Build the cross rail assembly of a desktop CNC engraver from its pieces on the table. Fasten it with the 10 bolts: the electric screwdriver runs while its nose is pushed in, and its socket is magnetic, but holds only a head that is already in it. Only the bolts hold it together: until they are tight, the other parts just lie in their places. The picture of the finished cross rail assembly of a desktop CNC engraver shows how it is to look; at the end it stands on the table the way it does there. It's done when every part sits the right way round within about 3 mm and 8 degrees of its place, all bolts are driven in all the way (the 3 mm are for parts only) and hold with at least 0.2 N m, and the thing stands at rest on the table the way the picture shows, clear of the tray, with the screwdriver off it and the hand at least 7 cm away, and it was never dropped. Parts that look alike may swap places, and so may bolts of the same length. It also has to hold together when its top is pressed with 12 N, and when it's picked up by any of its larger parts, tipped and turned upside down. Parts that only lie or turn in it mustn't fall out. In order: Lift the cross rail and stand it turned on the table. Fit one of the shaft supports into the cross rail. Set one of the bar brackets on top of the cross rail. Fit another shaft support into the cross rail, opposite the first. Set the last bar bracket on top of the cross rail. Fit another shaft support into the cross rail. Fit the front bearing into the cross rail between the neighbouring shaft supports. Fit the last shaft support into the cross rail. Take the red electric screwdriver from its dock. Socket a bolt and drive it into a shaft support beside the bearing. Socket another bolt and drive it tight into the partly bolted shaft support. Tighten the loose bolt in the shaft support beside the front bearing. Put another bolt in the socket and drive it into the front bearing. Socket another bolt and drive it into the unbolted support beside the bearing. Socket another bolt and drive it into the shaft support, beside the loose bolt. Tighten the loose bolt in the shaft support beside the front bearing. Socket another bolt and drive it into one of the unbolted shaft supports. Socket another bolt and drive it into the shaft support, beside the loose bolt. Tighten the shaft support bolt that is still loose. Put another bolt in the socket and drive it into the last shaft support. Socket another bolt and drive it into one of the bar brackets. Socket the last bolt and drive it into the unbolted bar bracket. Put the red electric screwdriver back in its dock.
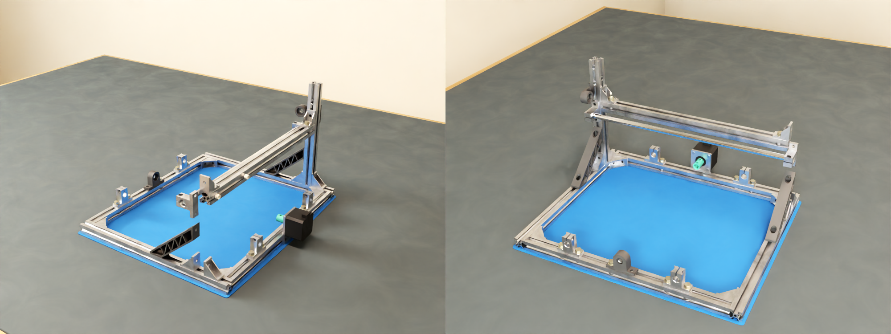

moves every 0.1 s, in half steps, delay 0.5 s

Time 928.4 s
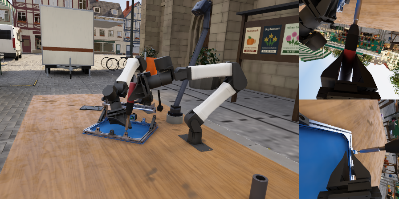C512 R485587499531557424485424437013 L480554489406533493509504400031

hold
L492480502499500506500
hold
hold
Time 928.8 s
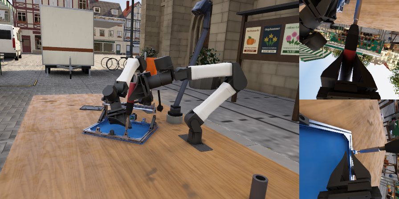C512 R485587499531557424485424437013 L480554489406533493509504400031

hold
hold
hold
hold
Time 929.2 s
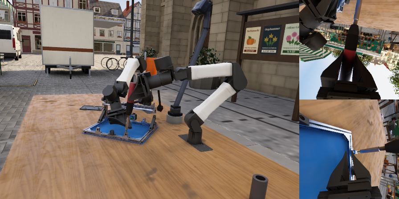C512 R485587499531557424485424437013 L480554489406533493509503400031

hold
hold
hold
hold
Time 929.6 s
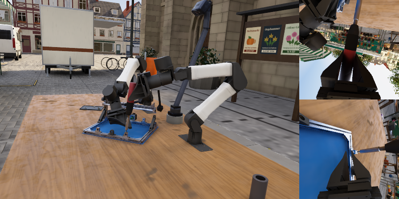C512 R485587499531557424485424437013 L480554489406533493509503400031

L492480500
hold
hold
hold
hold
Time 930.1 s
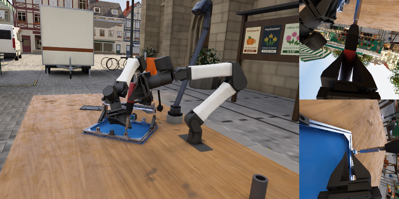C512 R485587499531557424485424437013 L480554489406533493509503400031

hold
hold
hold
hold
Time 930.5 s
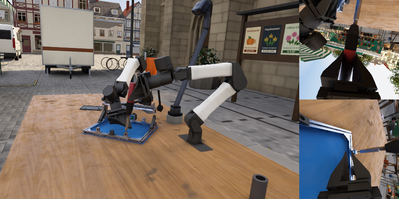C512 R485587499531557424485424437013 L480554489406533493509503400031

hold
L490476500500500508500
L484466499499500515500
L479462498499500516500
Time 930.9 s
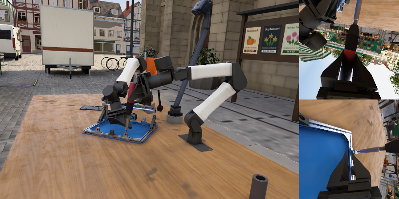C512 R485587499531557424485424437013 L480554489406533493509503400031

L477466498499500515500
L478472500498500513500
L480476500500500510500
L480474500500500510500
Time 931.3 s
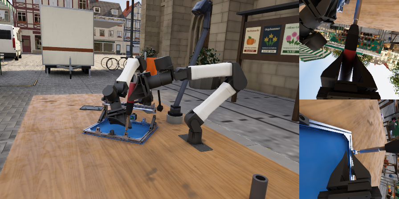C512 R485587499531557424485424437013 L480554489406533493508503400031

L482474500500500510500
L482472500
hold
L484466499499500515500
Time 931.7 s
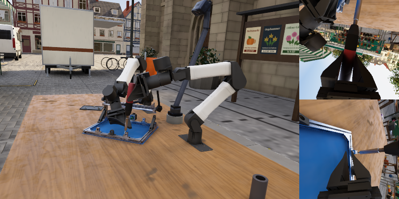C512 R485587499531557424485424437013 L479556489406534493509503400031

L484466499
hold
hold
hold
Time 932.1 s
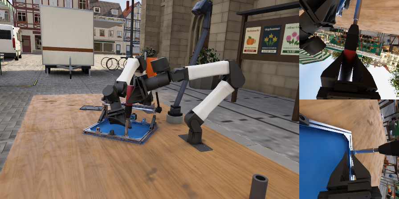C512 R485587499531557424485424437013 L478558489407537493509504400031

hold
hold
hold
hold
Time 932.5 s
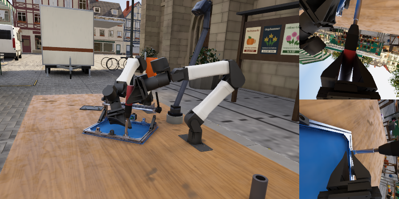C512 R485587499531557424485424437013 L478558489407537493509504400031

hold
hold
hold
hold
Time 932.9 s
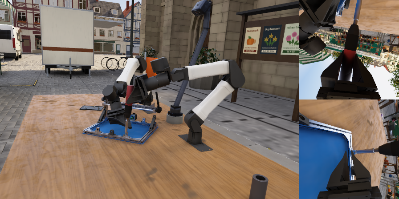C512 R485587499531557424485424437013 L478558489407537493509504400031

hold
hold
hold
hold
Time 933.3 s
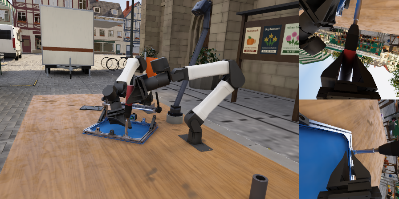C512 R485587499531557424485424437013 L478558489407537493509504400031

hold
hold
L484456499500500518500
L484442499498500523500
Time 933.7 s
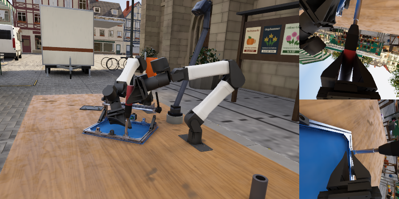C512 R485587499531557424485424437013 L478558489407537493509504400031

L484438499497500525500
L484438499
hold
L484438499
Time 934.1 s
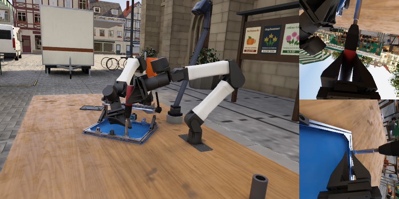C512 R485587499531557424485424437013 L478558489407537493509504400031

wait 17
L492440502498500523500
L503444504502500520500
L507448505504498518500
hold
hold
hold
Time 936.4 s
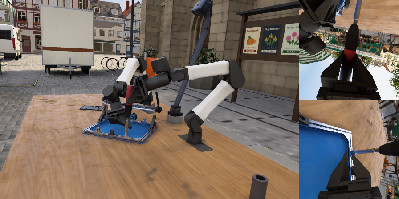C512 R485587499531557424485424437013 L478557489407536493509504400031

hold
hold
hold
hold
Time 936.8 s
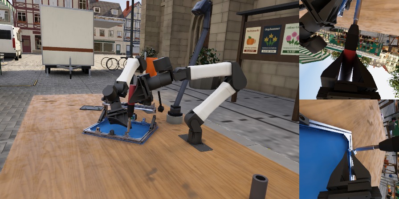C512 R485587499531557424485424437013 L481557489407537493510505401031

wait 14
L488450502500500522500
L491452504505498524500
L493454506507498523500
hold
hold
hold
hold
hold
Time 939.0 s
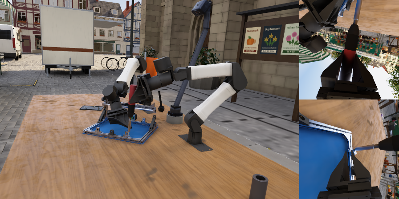C512 R485587499531557424485424437013 L482557490407537493510507401031

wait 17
L482456500
L480458500500500518500
L477460498499500516500
L477462498
L477460498
hold
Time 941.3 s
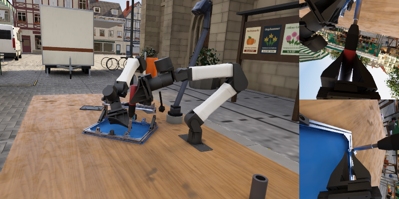C512 R485587499531557424485424437013 L482557490407537493511509401031

hold
hold
hold
hold
